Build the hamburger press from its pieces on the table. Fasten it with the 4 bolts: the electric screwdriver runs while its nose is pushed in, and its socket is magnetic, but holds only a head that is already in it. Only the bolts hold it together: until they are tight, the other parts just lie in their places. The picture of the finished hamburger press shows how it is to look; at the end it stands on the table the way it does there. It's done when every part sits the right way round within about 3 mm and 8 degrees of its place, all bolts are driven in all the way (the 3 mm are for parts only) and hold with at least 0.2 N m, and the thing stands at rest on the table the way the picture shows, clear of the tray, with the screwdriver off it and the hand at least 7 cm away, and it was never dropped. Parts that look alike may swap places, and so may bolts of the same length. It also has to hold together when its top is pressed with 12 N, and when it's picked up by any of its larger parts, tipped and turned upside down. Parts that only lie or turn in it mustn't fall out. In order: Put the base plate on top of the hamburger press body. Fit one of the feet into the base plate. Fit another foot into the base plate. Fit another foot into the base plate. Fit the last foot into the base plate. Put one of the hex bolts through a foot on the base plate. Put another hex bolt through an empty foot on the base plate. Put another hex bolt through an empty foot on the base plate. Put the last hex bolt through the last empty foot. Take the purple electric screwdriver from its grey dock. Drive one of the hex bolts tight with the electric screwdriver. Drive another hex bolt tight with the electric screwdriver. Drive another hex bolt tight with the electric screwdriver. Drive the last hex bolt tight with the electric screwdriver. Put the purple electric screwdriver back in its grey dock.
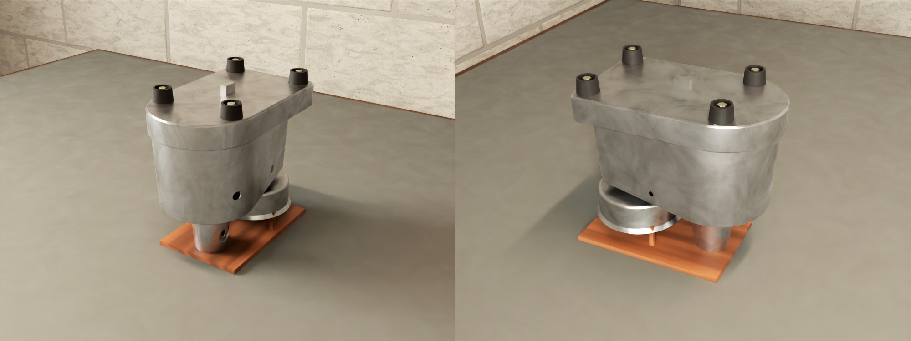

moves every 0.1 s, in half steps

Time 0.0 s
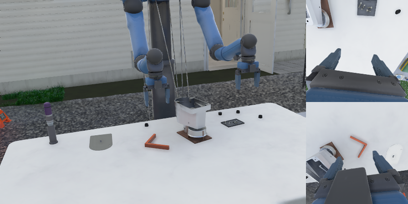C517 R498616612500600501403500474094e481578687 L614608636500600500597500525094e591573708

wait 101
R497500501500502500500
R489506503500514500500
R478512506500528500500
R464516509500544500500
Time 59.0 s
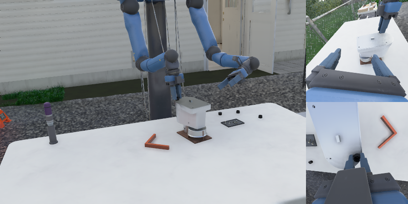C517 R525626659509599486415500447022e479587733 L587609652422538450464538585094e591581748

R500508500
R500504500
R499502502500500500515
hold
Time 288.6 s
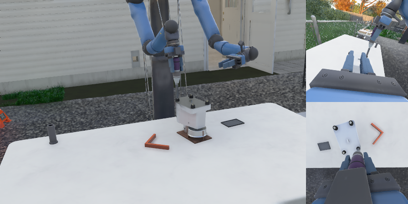C517 R526587657508598481409500459041e492564734 L586583665416515448448500585023e598565765

R499514502
hold
R500514500
hold
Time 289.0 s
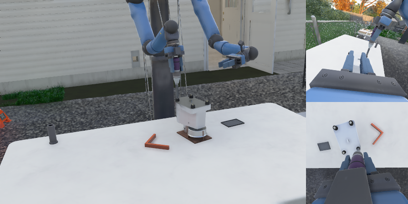C517 R526587657508598481409500459041e492564734 L586583665416515448448501585023e598565765

R498514499
hold
hold
hold
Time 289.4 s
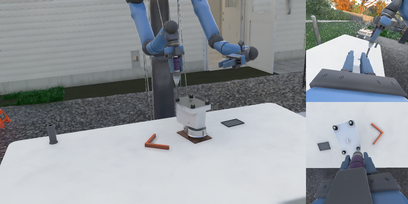C517 R526587657509598481409500459041e491564734 L586583665416515448448500585023e598565765

R500514500
R500514500
R500516500
hold
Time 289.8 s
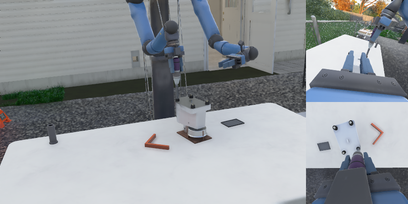C517 R526587657508598481409500459041e491564735 L586583665416515448448500585023e598565765

hold
R500516500
hold
R498518499
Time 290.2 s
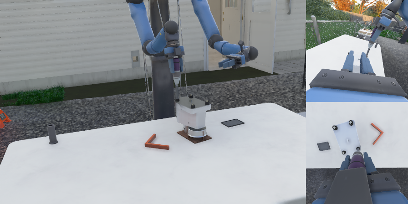C517 R526588657508598481409500459041e491564735 L586583665416515448448500585023e598565765

hold
hold
hold
hold
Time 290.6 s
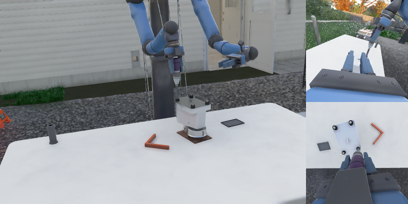C517 R526588657508598481409500459041e491564735 L586583665416515448448501585023e598565765

R500518500
hold
hold
hold
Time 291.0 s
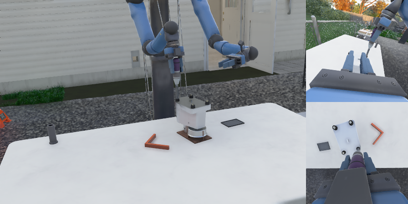C517 R526588658508598481409500459041e491564735 L586583665416515448448501585023e598565765

hold
hold
hold
R500516500
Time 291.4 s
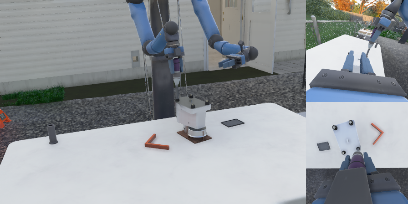C517 R526588657508598481409500459041e491564735 L586583665416515448448500585023e598565765

hold
hold
hold
R500516500
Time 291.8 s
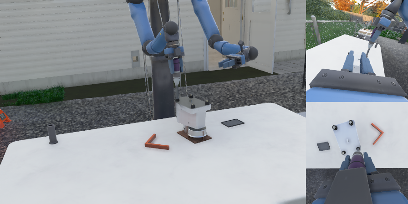C517 R526588657508598481409500459041e491564735 L586583665416515448448501585023e598565765

hold
hold
hold
hold
R500508500
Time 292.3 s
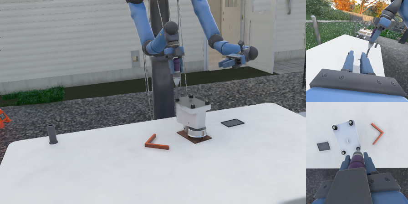C517 R526588657508598481409500459041e491564735 L586583665416515448448501585023e598565765

R500494500
R500478500
R499468502
R508458507500498500500
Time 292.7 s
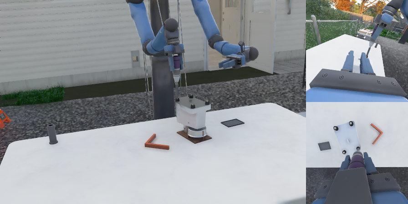C517 R527584657508598481409500459041e492563734 L586583664416515448448500585023e598565765

R524464514498494499500
R544474523498488499500
R564484533498484499500
R569492533500484500500
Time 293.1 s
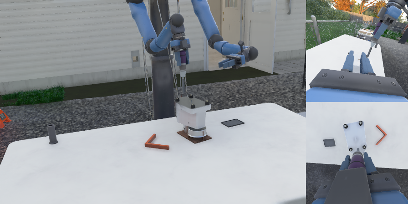C517 R538579663511598481413500451041e496562734 L586583665416515448448500585023e598565765

R561500531502486501500
R546504524503490499500
R529504517501494498500
R516502509500496500500
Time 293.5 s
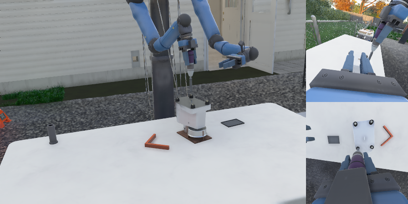C517 R547581667512598483417500445041e501562736 L586583665416515448448500585023e598565765

R504498505
hold
hold
hold
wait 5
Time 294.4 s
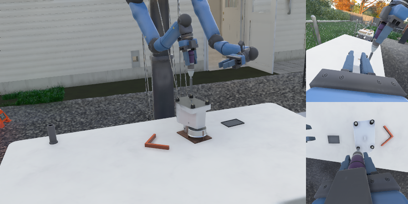C517 R547581668511598483417500444041e501561736 L586583665416515448448500585023e598565765

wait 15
R501500503
R499508506
R498514508
R499518506
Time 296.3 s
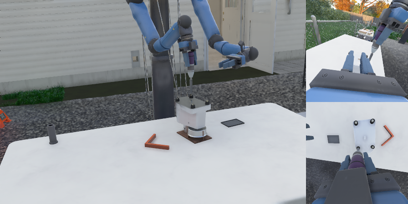C517 R547582668511598483417500445041e500562737 L586583665416515448448500585023e598565765

R499520502
R500520500
R501520503
R501516503
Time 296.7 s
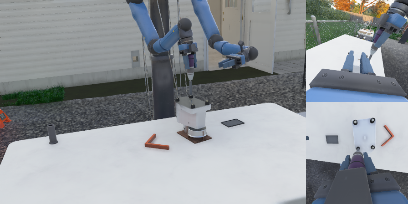C517 R547586668511598482417499445041e500563738 L586583665416515448448500585023e598565765

hold
hold
R503516499
hold
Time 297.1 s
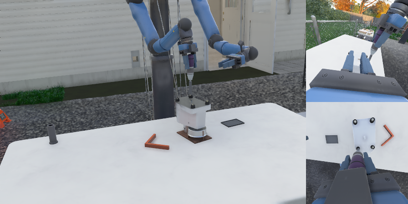C517 R547586668510598482417499445041e500563738 L586583665416515448448500585023e598565765

hold
hold
hold
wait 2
R502514501
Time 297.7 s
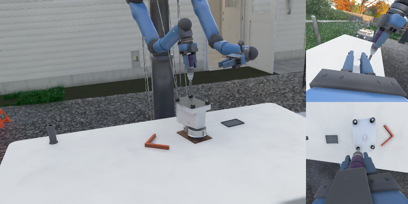C517 R547586668510598482417499445041e500563738 L586583665416515448448501585023e598565765

hold
R502516501
hold
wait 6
R503508499
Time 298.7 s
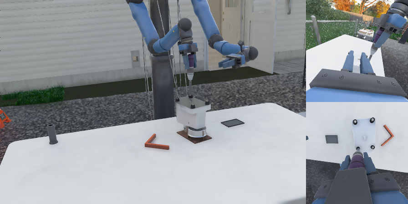C517 R546586668510598482417499445041e500563738 L586583665416515448448501585023e598565765

R503496499
R502484501
R502476501
R501474498
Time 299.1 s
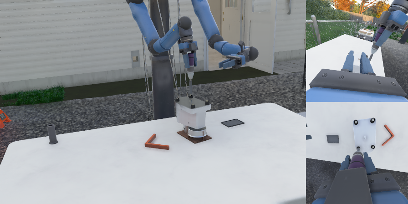C517 R547583668511598484417500444041e500563737 L586583664416515448448500585023e598565765

R501478498
R500486500
hold
hold
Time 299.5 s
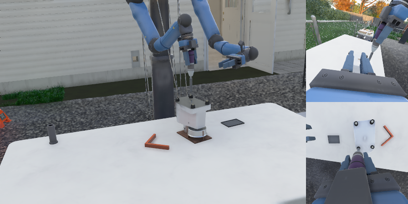C517 R547581668511598483417500444041e501561736 L586583665416515448448500585023e598565765

hold
hold
hold
hold
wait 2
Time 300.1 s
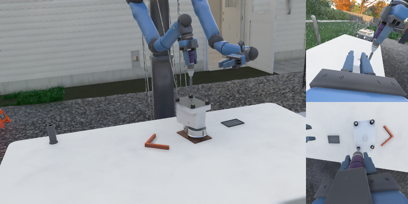C517 R547581668511598483417500444041e501561736 L586583665416515448448500585023e598565765

hold
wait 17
R498502503
R494508506
R494512506
